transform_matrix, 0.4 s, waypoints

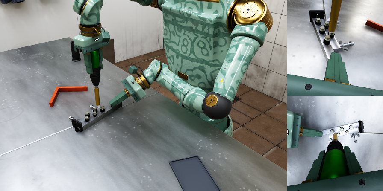R 553 -33 202, -1 -1 -100, 97 26 -1, 36. L 488 -38 33, 84 -23 -49, -26 -96 0, 0. Base. Camera 951 760 613, -52 -68 -51, -79 61 0
right matrix: -0.256 0.967 -0.008 0.553 0.967 0.256 -0.007 -0.033 -0.005 -0.009 -1.000 0.202; gripper: 0.036
left matrix: 0.468 -0.265 0.843 0.488 -0.130 -0.964 -0.231 -0.038 0.874 -0.001 -0.485 0.033; gripper: 0.000
base: 0.000 0.000 0.000

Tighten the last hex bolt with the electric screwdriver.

right matrix: -0.255 0.967 -0.011 0.542 0.967 0.255 -0.006 -0.026 -0.003 -0.012 -1.000 0.199; gripper: 0.026
left matrix: 0.484 -0.266 0.834 0.487 -0.141 -0.964 -0.226 -0.037 0.864 -0.008 -0.504 0.026
